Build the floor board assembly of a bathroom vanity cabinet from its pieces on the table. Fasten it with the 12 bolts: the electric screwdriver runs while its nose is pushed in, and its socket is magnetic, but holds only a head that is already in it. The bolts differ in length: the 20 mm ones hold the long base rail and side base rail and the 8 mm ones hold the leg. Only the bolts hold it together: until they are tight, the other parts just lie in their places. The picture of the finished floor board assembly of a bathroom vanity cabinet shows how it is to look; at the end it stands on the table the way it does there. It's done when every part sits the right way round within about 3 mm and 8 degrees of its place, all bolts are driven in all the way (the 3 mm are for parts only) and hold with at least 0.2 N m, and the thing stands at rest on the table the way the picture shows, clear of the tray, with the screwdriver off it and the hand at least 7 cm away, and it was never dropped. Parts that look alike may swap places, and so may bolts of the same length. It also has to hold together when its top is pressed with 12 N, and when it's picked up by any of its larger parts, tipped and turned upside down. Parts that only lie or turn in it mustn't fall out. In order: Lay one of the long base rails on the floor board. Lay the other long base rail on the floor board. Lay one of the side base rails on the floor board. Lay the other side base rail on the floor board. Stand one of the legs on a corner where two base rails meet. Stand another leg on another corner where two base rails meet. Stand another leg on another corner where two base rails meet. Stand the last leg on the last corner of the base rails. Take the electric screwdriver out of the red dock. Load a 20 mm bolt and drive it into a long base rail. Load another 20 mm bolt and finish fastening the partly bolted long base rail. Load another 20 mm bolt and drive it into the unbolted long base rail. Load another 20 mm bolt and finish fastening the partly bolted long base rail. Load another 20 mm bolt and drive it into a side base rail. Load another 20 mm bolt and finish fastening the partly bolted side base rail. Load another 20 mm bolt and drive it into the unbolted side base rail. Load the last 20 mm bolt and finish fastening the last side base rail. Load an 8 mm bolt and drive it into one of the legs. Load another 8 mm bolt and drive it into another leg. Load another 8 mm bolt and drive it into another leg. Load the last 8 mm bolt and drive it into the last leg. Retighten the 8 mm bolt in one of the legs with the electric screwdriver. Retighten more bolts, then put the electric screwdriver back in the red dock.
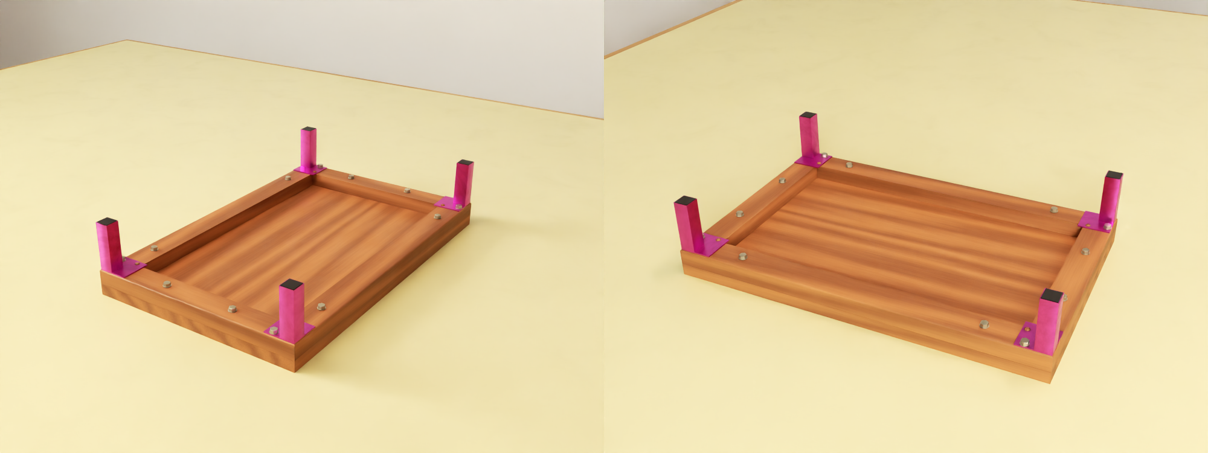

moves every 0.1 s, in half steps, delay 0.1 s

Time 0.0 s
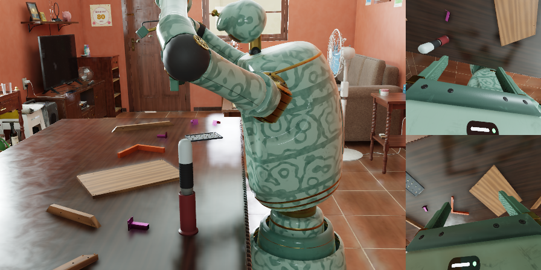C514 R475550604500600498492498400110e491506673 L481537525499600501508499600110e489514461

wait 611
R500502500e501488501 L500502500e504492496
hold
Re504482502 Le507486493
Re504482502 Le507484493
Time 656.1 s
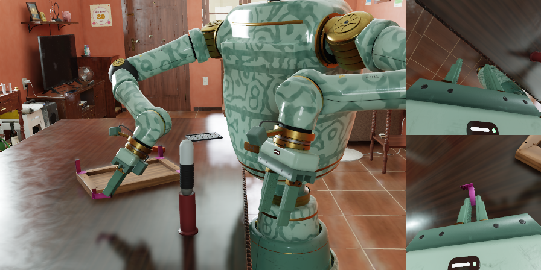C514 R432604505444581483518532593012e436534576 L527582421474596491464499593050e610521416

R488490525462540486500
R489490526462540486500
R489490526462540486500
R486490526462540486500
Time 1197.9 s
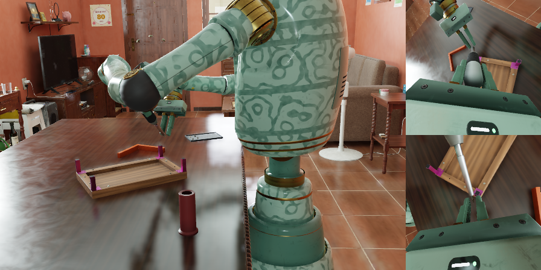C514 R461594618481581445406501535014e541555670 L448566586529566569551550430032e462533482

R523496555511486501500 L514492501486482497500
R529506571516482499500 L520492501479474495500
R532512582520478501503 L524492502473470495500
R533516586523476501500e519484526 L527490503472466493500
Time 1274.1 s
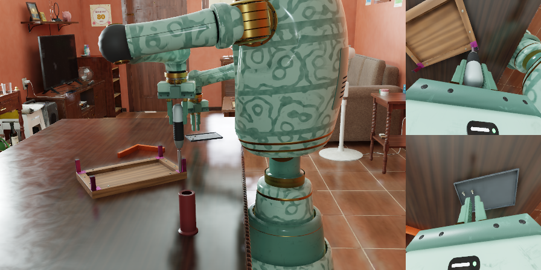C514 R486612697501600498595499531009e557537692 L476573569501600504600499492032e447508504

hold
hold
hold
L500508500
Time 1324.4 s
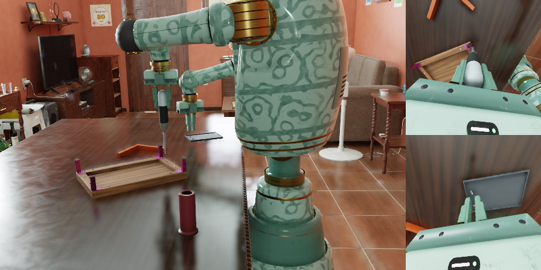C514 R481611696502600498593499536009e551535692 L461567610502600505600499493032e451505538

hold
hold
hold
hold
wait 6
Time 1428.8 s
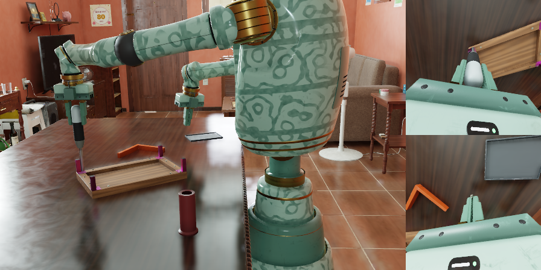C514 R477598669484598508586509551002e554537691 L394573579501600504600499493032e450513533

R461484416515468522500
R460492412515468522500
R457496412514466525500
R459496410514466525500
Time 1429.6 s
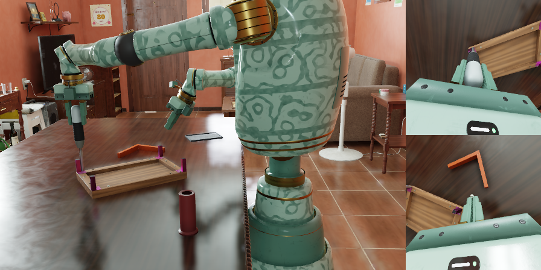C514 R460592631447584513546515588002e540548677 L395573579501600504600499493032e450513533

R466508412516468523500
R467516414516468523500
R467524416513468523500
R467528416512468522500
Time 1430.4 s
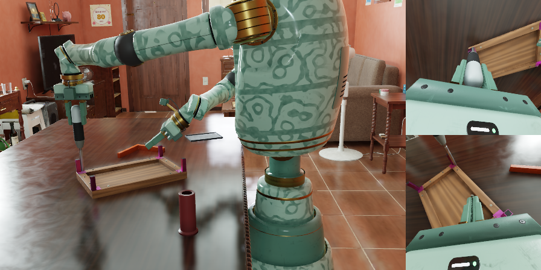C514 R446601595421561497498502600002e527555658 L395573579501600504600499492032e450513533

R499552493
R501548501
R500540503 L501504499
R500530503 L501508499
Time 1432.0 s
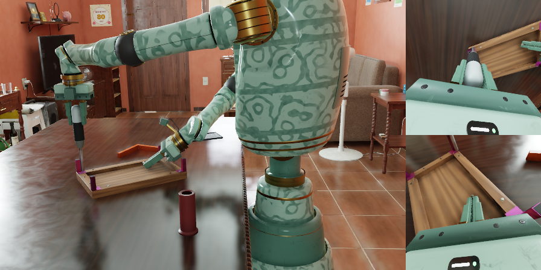C514 R444615592418557494493500600002e528558652 L395573579501600504600499493032e450513533

L499488499
L499450499
L506428500500504497500
R501508501 L517424504502508496500
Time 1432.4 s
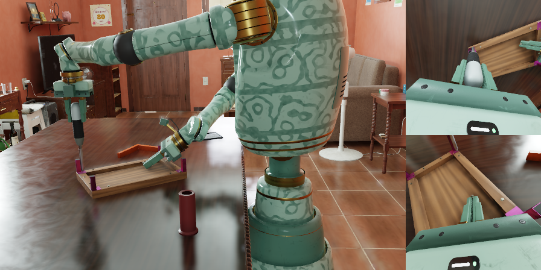C514 R444615592418557494492500600002e528558652 L394569579501600504600499493032e450511532

L532442511505514490500
R501506501 L549460518506524483500
R501502501 L564476523508530479500
R503494500 L571482524508534476500
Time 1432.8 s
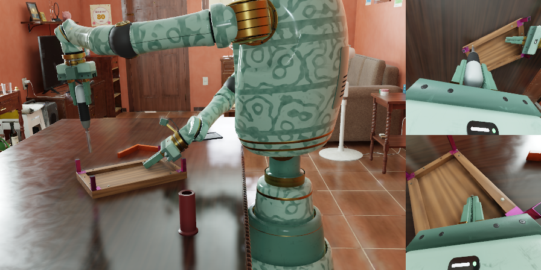C514 R444615592418557494492500600002e528558652 L401557581509599507598492481032e448507528

R501484499 L574484525508536476500e500498503
R500474500 L577486527508536476500
R500472500 L573492523508532479500
R500470500 L563500518508526482500
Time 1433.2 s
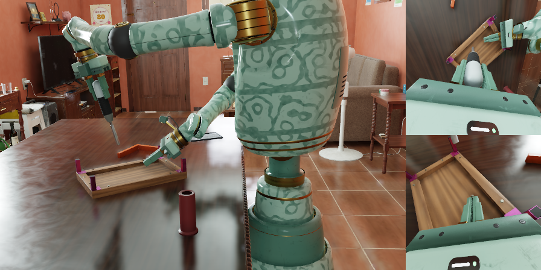C514 R444611591419558494492500600002e527557654 L418554587530595507585476454032e449508528

R500472500 L548510511505518487500
R500476500 L534520507503510492500
R500482500 L521520505502504496500
R500488500 L513516502
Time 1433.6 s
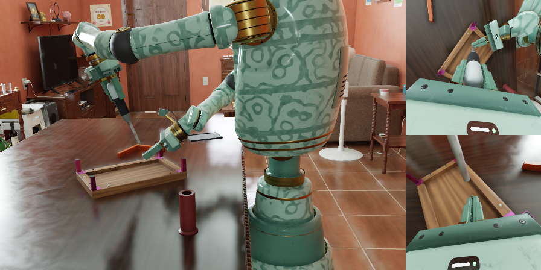C514 R444607591419558494492500600002e527556655 L427557590538592507578472444032e449511528

R500494500 L506508500
hold
L501498499
R503498500
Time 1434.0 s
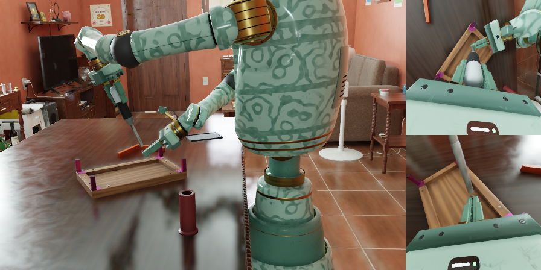C514 R444605591419558494492500600002e527556656 L428559590539592507577472443032e449513528

hold
hold
hold
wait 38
L500500500
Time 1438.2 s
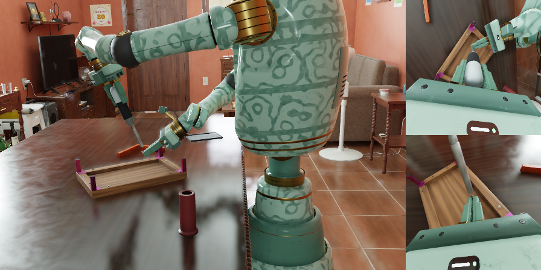C514 R444605591419558494492500600002e527556656 L428559590539592507577472443032e449513527

L499506499
L499510499
L500512500
L501510499
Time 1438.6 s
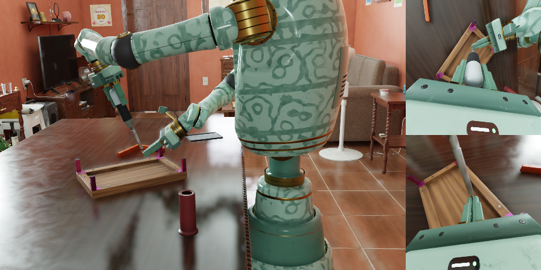C514 R444605591419558494492500600002e527556656 L428561590539592507577472443032e450514528

L501506499
L503502500
L503502500
L504502502494488500500
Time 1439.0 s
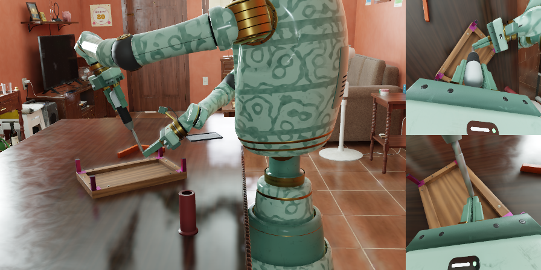C514 R444605592419559494492500600002e527556656 L428563590539592506577472443032e450515528

L504500504490474498500
L503500503487466498500
L500502500487464498500
L499502496487464498500
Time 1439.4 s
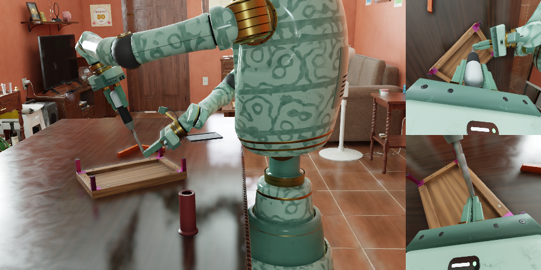C514 R445605592419559494492500600002e527556656 L428563590538592507586467462032e450514528

L502500493486466499500
L506498495486466499500
L507498499486466499500
L507498505487466498500
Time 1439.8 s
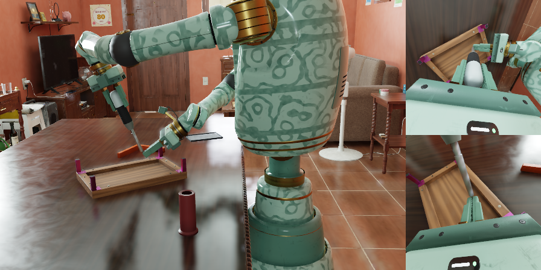C514 R444605591419559494492500600001e527556656 L428563589537593507593464490032e449512526

L504498507487466498500
L501500504487464498500
L499500501487464498500
L499498499489466499500
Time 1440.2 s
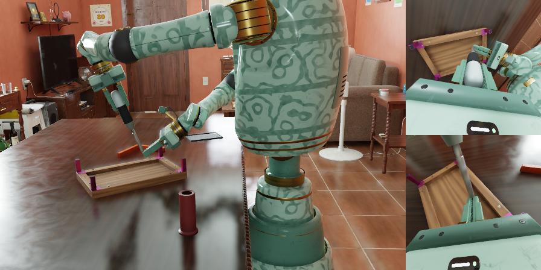C514 R444605592419559494492500600002e527556656 L429563590536593507591464518032e449510527

L500498497489466499500
L500498497489464499500
L501496499489464499500
L501496501486466499500
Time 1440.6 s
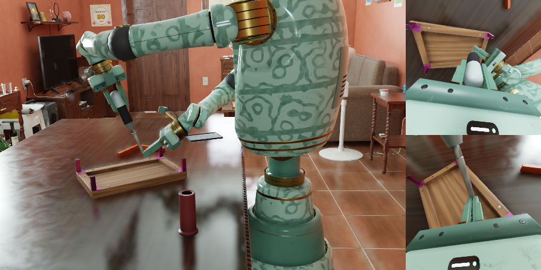C514 R444605591419558494492500600001e527556656 L429563589535593508582465545032e448509526

L501498501486466499500
L500498500489466499500
L500496500489466499500
L500496500487464501500
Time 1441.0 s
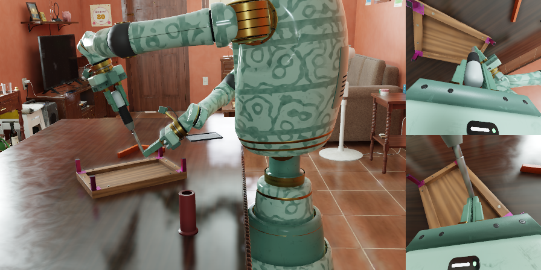C514 R444605592419558494492500600002e527556656 L429563590534594507567471568032e448507526

L501498501487466501500
L500498500492478500500
hold
L500496500501498501500
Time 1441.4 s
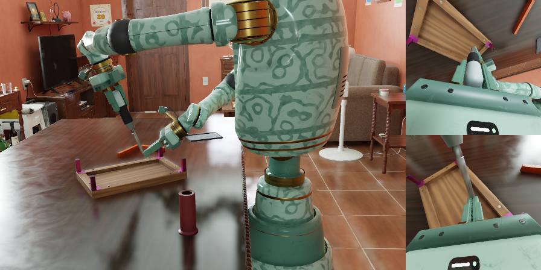C514 R444605592419558494492500600001e527556656 L430563590533594506552476582032e448505527

hold
hold
hold
hold
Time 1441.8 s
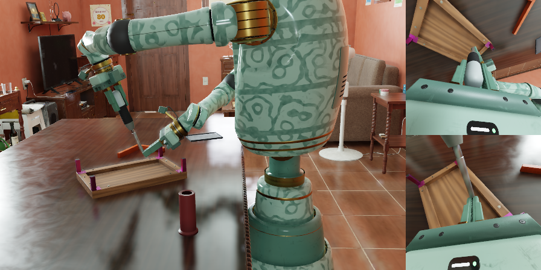C514 R444605592419558494492500600002e527556656 L430563590533594506552476582032e448505526

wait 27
R501500499500500500515
R501500499500500500512
hold
hold
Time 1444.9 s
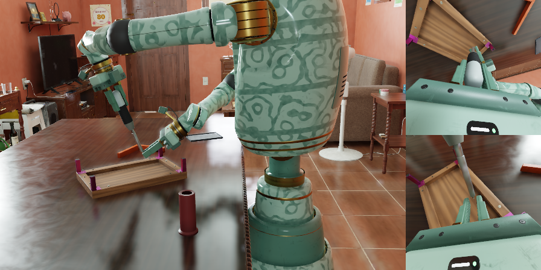C514 R444605591419558494492500600014e527556656 L429563590532594507552476582032e448505526

R501498501
R503496500 L501498499499500499500
R506494500
R510494502 L502496496500504500500
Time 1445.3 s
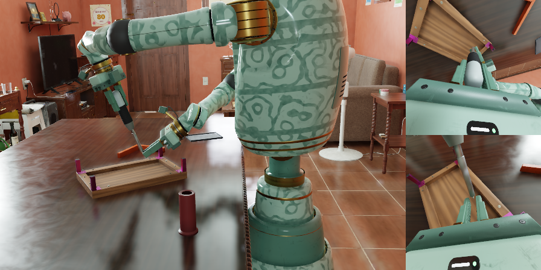C514 R445605591419558494492500600014e527556656 L429563590533594506552476582032e448505526

R513492502 L498494486503510503500
R514488501 L491494470503518506500
R514486501 L485496451505528509500
R514484501 L479496433506538513500
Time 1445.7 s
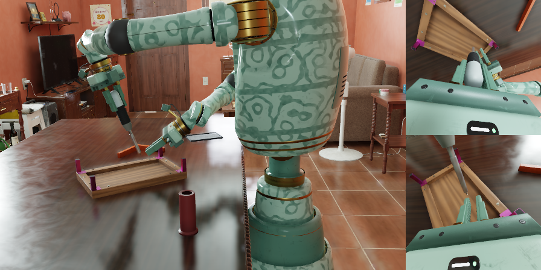C514 R447603592419558494492500600014e528556657 L428562585530595505561477576032e447505524

R510482499 L474494421508546515500
R508480500 L471490415506550516500
R504480502 L473490414506550516500
R503484500 L476492414506550516500
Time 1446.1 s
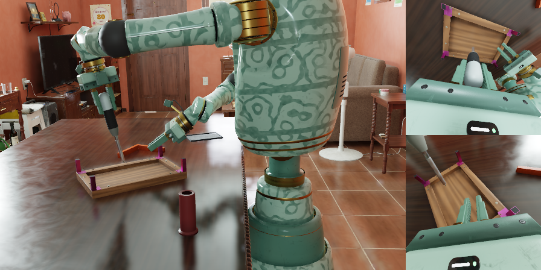C514 R449599592419558494492500600014e529556659 L422561568519598502586483549032e447505509

R501488499 L476494414506550516500
R500490500 L474496415506550516500
L476502424508546515500
L482510435505538512500
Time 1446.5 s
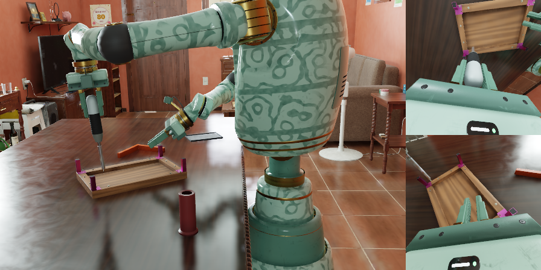C514 R449597592419558494492500600014e529555659 L415561549507600502599493513032e450508491

L487518453502530509500
L493522471503518506500
L496520487501508504500
L499516496
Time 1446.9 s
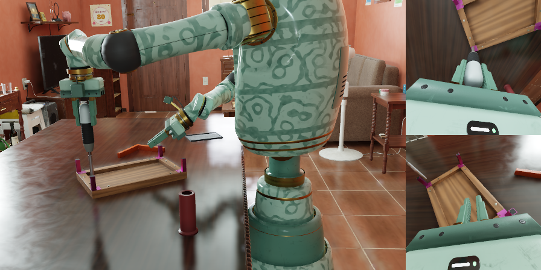C514 R449597592419558494492500600014e529555660 L413566540502600504600498494032e454511481

L501510501500502500500
hold
L501498501
hold
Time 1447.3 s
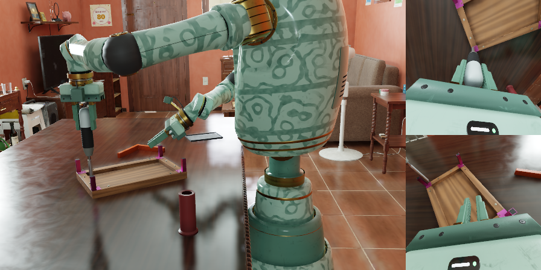C514 R449597592419558494492500600014e529555660 L412568540502600504600499492032e455513481

hold
hold
hold
hold
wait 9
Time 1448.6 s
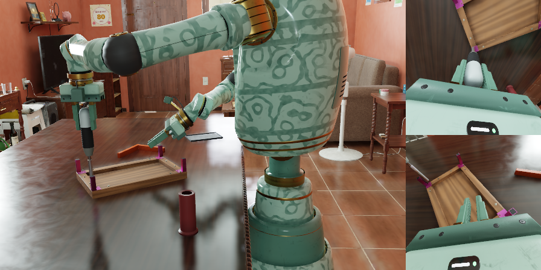C514 R449597592419558494492500600014e529555660 L412568540502600504600499492032e455513481

hold
hold
hold
hold
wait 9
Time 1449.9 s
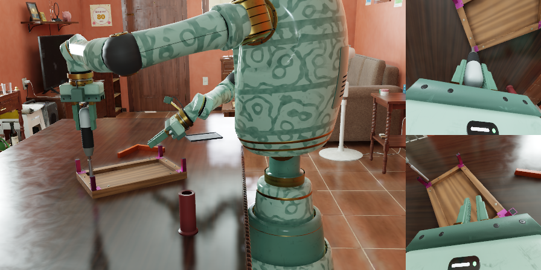C514 R449597592419558494492500600014e529555660 L412568540502600504600499492032e455513481

hold
hold
hold
hold
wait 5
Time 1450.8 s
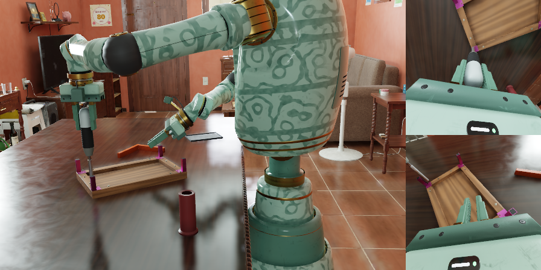C514 R449597592419558494492500600014e529555660 L412568540502600504600499492032e455513481

hold
hold
hold
hold
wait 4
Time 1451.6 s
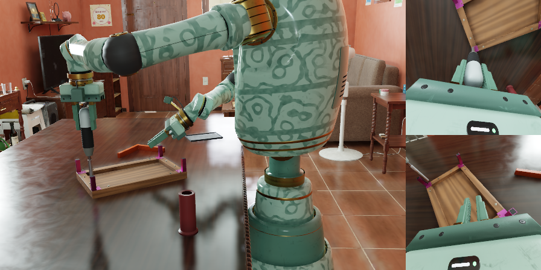C514 R449597592419558494492500600014e529555660 L412568540502600504600499492032e455513481

hold
hold
hold
hold
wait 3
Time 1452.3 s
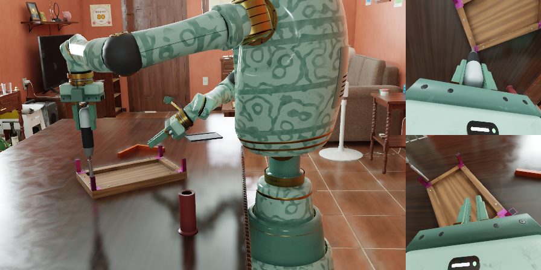C514 R449597592419558494492500600014e529555660 L412568540502600504600499492032e455513481

hold
hold
hold
hold
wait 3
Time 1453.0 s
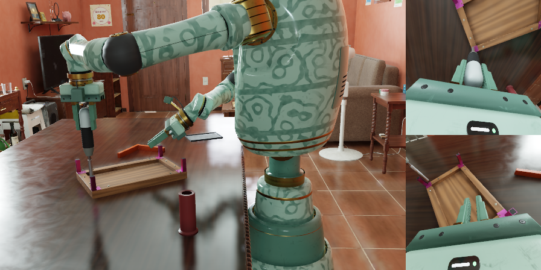C514 R449597592419558494492500600014e529555660 L412568540502600504600499492032e455513481

hold
hold
hold
hold
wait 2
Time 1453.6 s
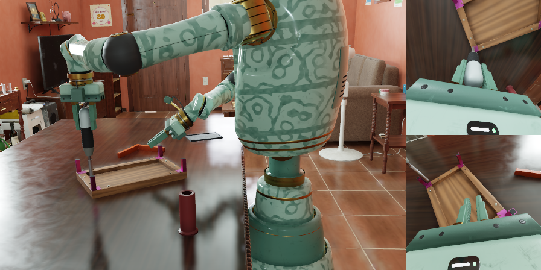C514 R449597592419558494492500600014e529555660 L412568540502600504600499492032e455513481

hold
hold
hold
hold
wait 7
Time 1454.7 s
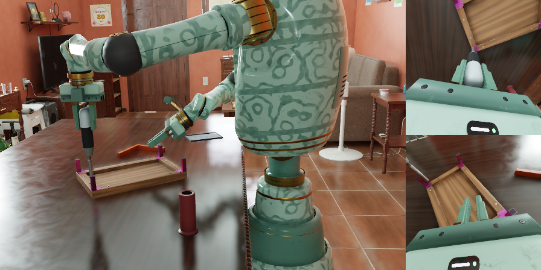C514 R449597592419558494492500600014e529555660 L412568540502600504600499492032e455513481

hold
hold
hold
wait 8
L501498499
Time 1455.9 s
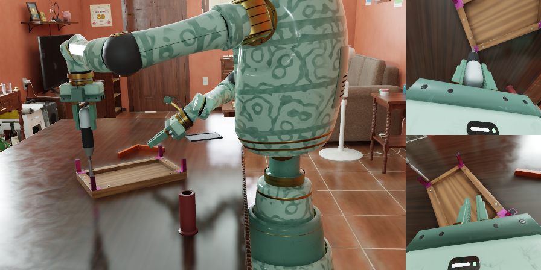C514 R449597592419558494492500600014e529555660 L412568540502600504600499492032e455513481

L500500494
L499504490
L500506492
L500506494
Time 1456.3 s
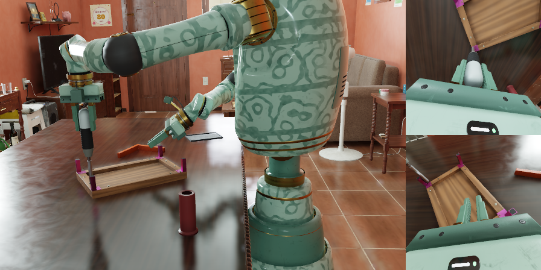C514 R449597592419558494492500600014e529555660 L412569539502600504600499492032e455513481

L501504499
hold
L501500501
L500500500
